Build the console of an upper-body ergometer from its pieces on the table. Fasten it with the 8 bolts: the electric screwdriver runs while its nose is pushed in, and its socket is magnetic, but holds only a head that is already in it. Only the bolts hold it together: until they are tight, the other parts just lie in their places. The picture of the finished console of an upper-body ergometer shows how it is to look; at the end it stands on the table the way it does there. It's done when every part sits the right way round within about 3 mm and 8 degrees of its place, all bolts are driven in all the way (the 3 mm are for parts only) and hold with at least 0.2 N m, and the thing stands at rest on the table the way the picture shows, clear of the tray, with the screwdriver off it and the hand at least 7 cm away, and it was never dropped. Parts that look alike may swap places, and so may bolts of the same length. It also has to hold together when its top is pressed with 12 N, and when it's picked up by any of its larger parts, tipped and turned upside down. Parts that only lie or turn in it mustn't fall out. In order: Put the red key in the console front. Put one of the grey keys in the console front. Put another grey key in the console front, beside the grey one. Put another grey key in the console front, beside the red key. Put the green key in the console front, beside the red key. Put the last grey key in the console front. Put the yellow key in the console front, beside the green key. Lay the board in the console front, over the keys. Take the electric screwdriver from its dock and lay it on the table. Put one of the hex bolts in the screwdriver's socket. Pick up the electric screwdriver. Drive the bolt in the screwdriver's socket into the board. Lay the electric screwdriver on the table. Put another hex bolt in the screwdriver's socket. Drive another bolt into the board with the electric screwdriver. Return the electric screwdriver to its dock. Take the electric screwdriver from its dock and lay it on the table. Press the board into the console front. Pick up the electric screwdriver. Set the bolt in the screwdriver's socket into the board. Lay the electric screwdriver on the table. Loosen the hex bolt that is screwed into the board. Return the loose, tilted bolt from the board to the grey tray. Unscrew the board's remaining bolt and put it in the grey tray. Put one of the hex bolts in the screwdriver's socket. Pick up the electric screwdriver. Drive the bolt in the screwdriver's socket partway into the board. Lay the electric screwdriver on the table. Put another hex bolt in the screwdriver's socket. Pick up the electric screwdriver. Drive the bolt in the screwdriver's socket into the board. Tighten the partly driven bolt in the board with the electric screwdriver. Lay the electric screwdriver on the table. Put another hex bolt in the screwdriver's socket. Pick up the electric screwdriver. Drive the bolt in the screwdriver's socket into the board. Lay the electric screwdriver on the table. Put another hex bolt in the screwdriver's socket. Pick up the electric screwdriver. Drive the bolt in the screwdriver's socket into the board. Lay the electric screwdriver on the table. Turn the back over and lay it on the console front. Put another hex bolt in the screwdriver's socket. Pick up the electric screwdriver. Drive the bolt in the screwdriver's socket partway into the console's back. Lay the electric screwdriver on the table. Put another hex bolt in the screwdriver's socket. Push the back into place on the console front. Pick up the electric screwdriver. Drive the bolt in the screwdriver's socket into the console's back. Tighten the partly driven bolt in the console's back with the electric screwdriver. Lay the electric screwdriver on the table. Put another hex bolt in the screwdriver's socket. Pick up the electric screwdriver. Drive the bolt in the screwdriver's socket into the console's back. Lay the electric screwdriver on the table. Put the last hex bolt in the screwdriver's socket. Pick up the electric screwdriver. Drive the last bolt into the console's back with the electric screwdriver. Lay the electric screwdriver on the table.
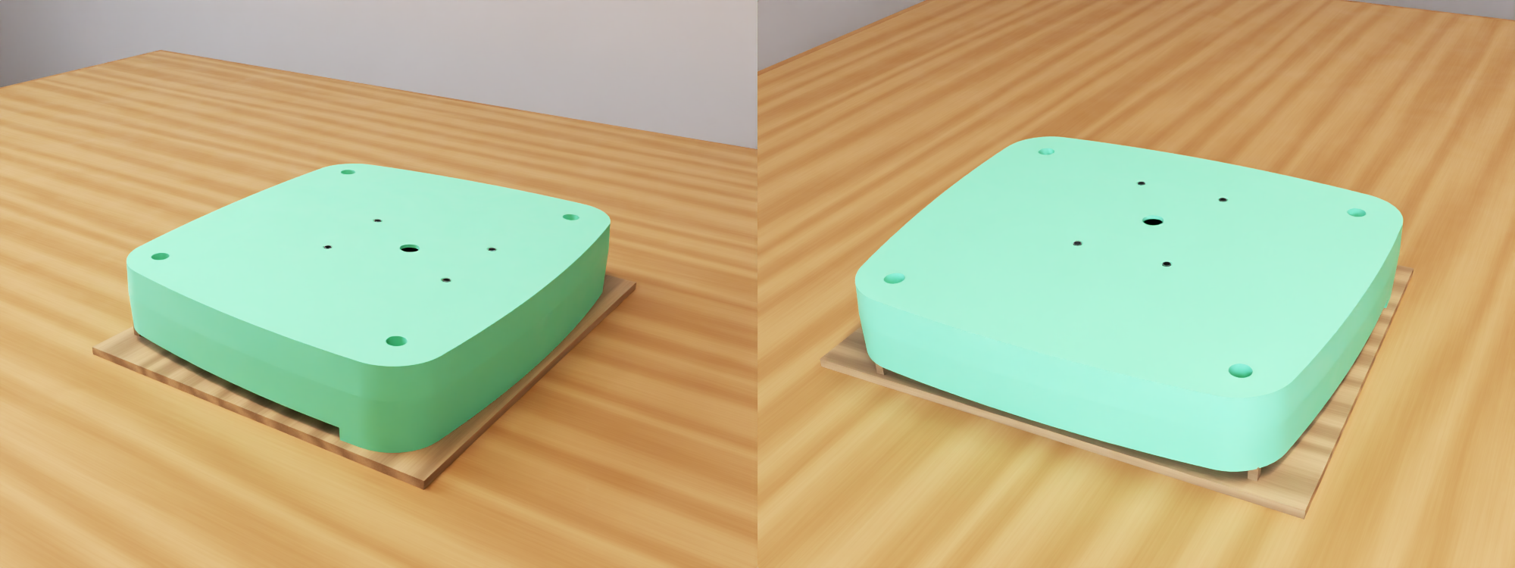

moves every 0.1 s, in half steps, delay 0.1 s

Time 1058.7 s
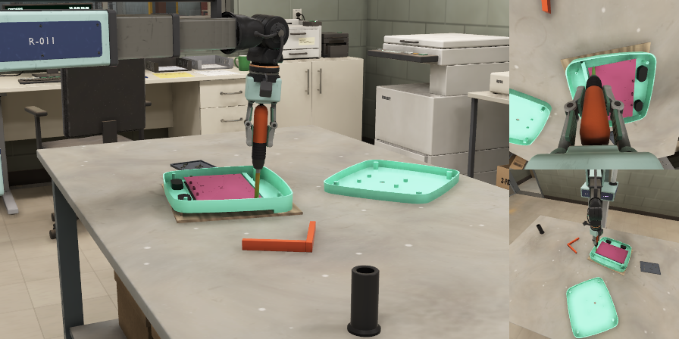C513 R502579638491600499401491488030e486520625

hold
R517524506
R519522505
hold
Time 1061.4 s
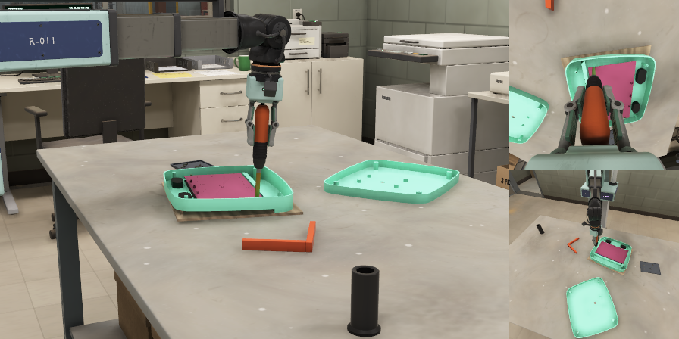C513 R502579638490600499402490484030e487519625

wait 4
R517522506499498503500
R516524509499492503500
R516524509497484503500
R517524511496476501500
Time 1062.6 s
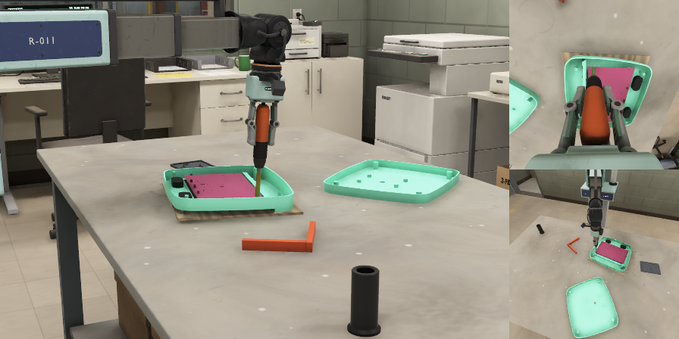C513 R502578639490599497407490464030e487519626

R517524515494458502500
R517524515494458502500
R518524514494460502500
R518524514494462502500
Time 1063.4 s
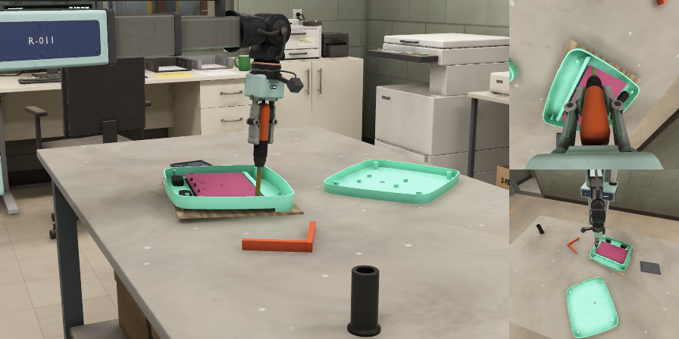C513 R502578641491599491431488428030e488519631

hold
hold
hold
hold
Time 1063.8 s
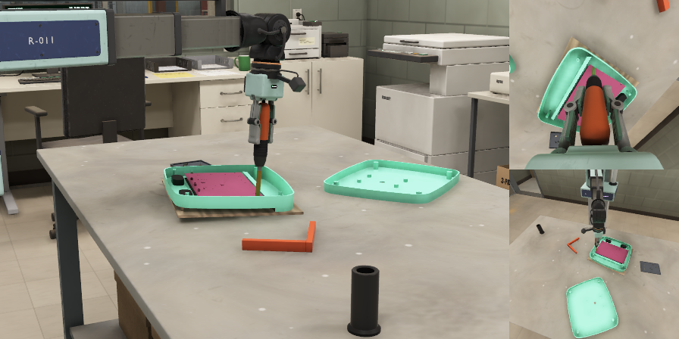C513 R502578642491599490435487425030e488519632

hold
R520524512
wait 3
R517524511
hold
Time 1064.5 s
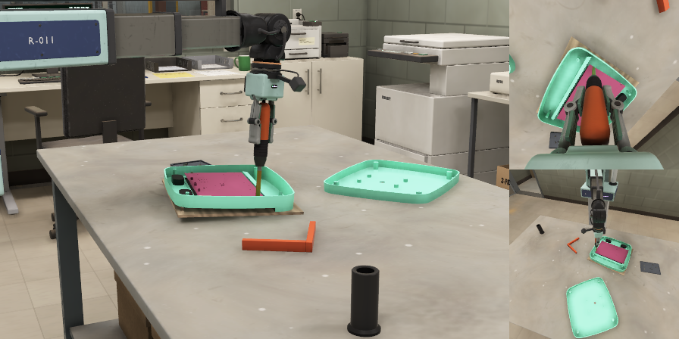C513 R502578642491599490436487425030e488519632

hold
R510512505
hold
hold
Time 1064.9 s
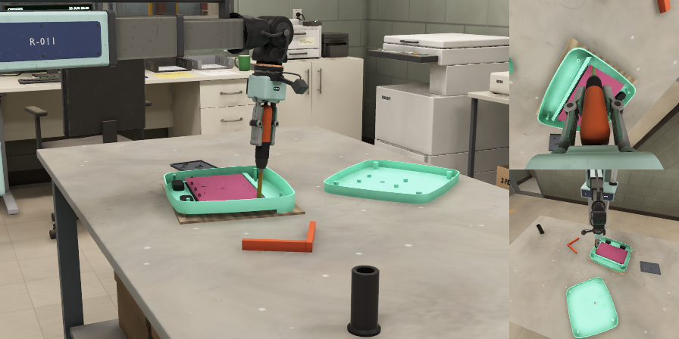C513 R503579643490599488436485425030e489520633

hold
hold
hold
hold
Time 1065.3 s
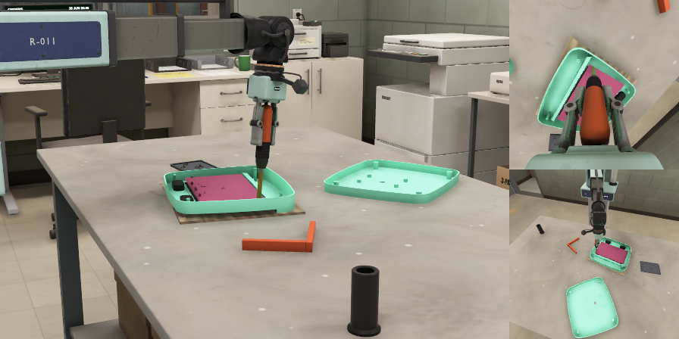C513 R503579643490599489436485425030e489520633

hold
hold
hold
hold
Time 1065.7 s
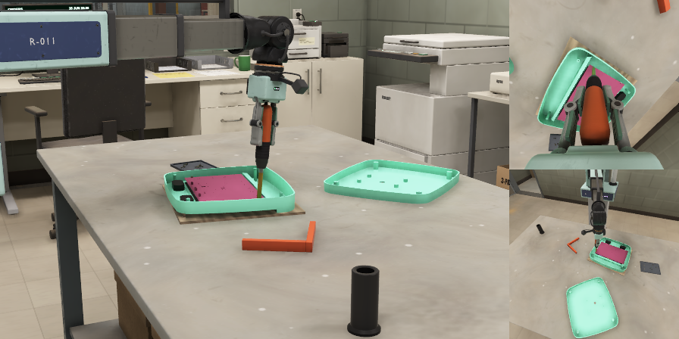C513 R503579643490599489436485425030e489520633

hold
hold
hold
hold
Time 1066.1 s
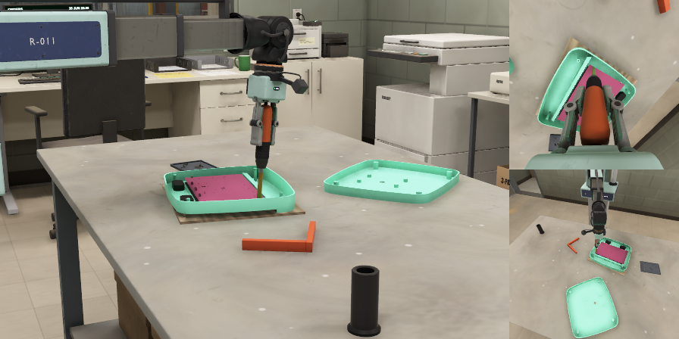C513 R503579643491599488436485425030e489520633

hold
hold
hold
hold
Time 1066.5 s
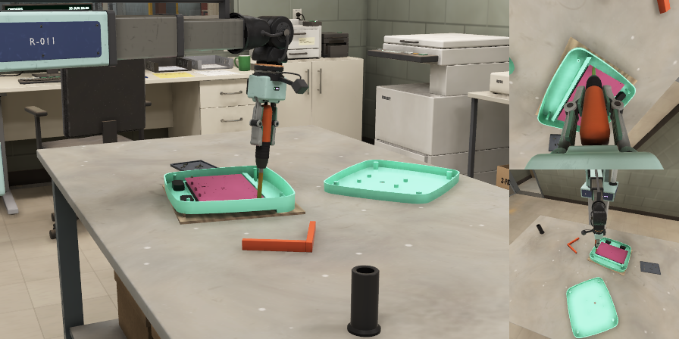C513 R503579643490599488436485425030e489520634

R508514503500496496500
R508518505500488496500
R507520506501480497500
R505522507501472497500
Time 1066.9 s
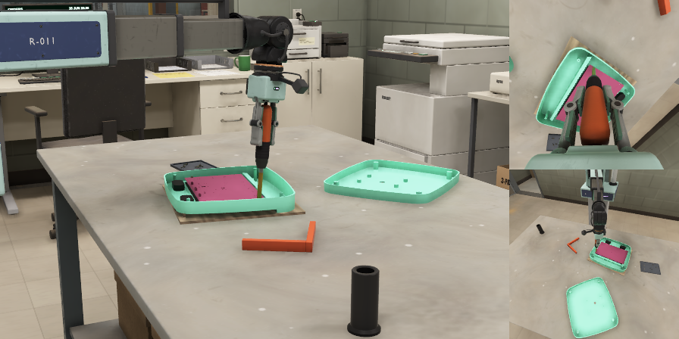C513 R503579643491599488438485423030e489520634

R503522507501466497500
R502522506503462497500
R501522508501460497500
R499522509502458495500
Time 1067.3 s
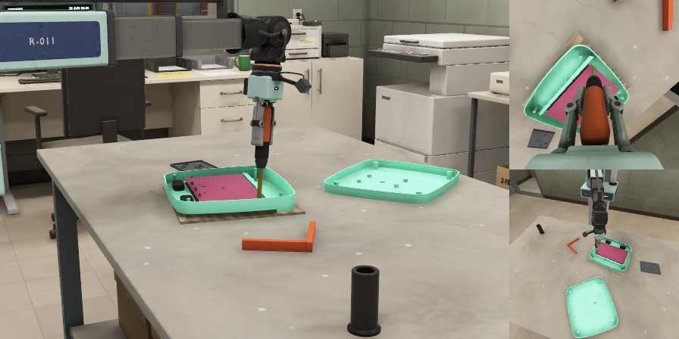C513 R503579643493599487455485412029e488520634

R499524509500458496500
R501524508504460499500
R501522508504460499500
R501522508504462499500
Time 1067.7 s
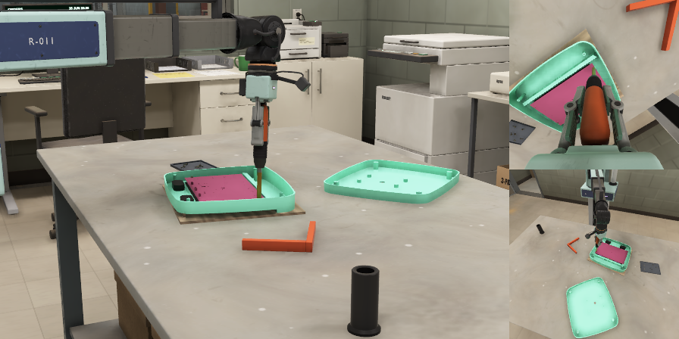C513 R502579644496599486477485404030e485520635

R501524508506466498500
R502522510506470498500
R501522508506478498500
hold
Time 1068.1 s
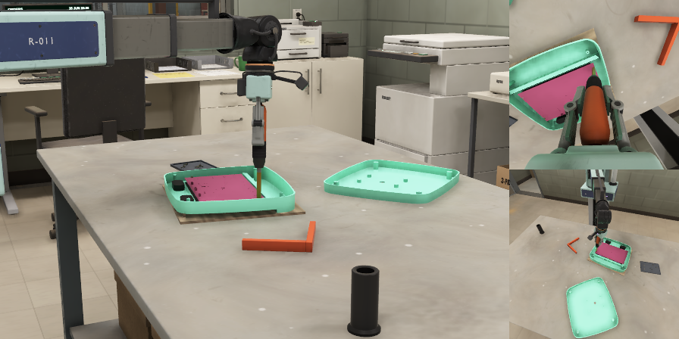C513 R501579644498599485494485401030e483520636

R504524509
hold
hold
hold
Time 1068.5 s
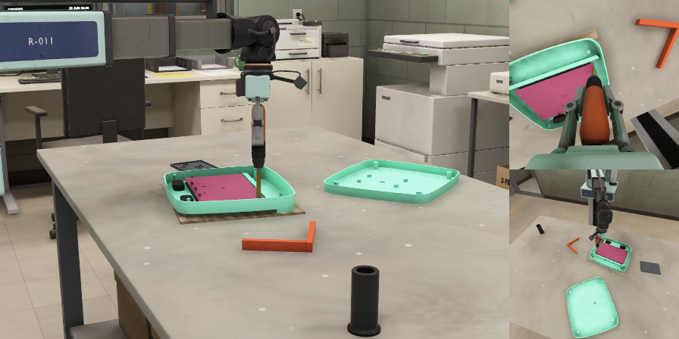C513 R500579645500599484499484401030e482520636

R505522507
hold
hold
R505526507
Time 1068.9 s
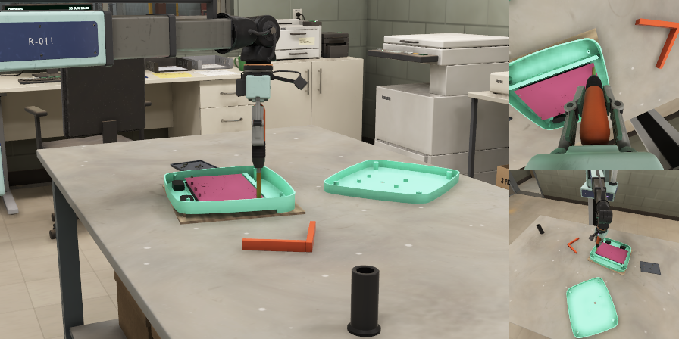C513 R500579645499599484499484401030e483520637

R507524508
R507524508
hold
hold
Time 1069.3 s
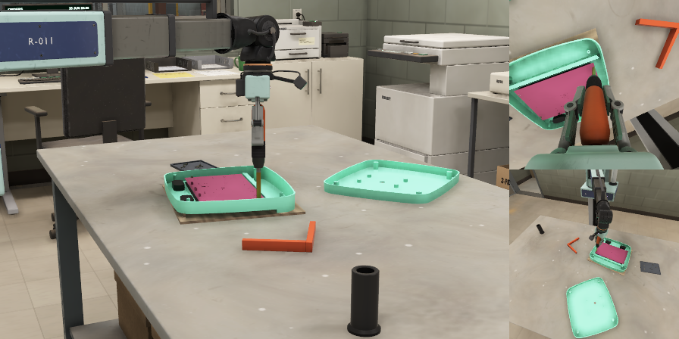C513 R500579645500599484499484401030e482520637

hold
hold
hold
hold
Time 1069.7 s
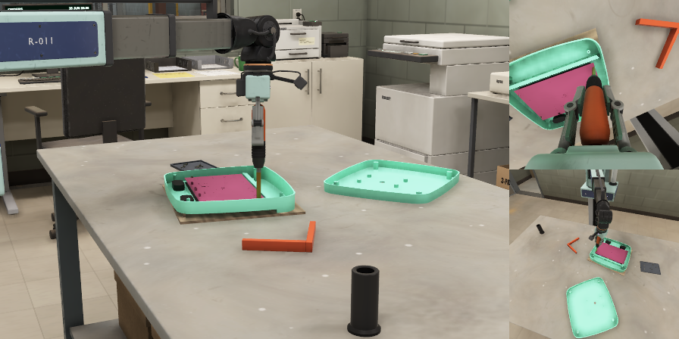C513 R500579645499599484499484401030e483520636

hold
R505524507507498497500
hold
hold
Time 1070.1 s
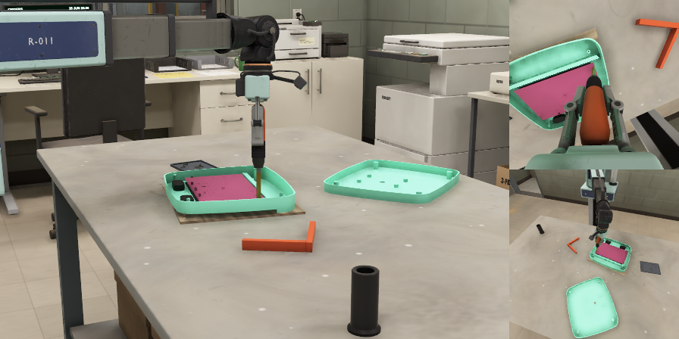C513 R500579645500599484500484401030e482520636

hold
R507524508
hold
hold
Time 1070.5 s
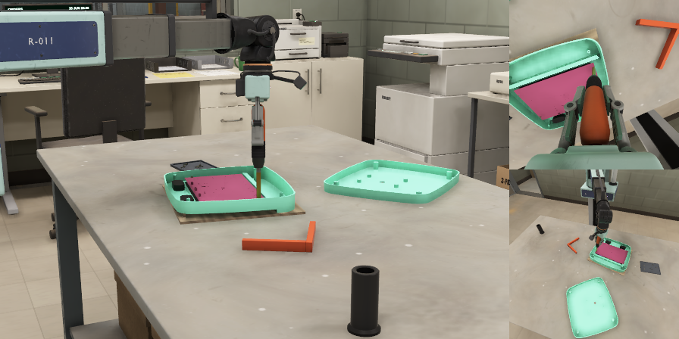C513 R500579645500599485500485401030e482520636

hold
hold
hold
hold
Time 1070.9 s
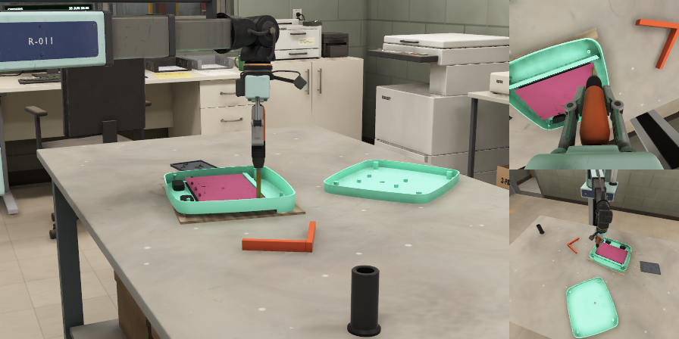C513 R500579645500599485500485401030e482520636

hold
hold
hold
hold
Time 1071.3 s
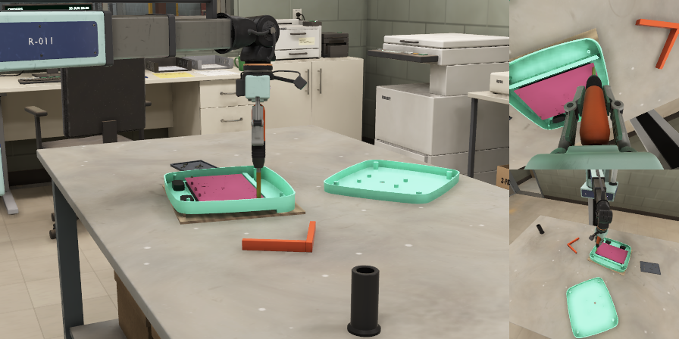C513 R500579645500599484500484401030e482520636

hold
hold
hold
hold
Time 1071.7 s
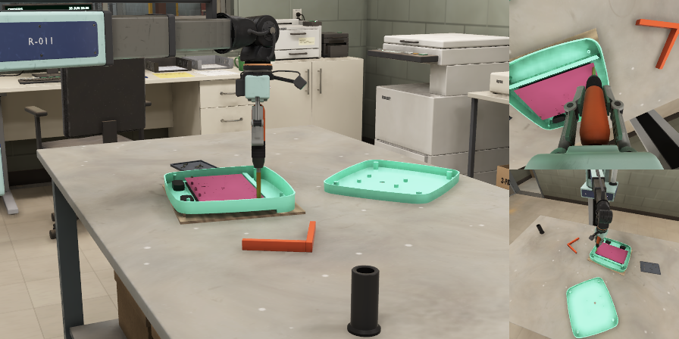C513 R500579645500599484500484401030e482520636

hold
hold
hold
hold
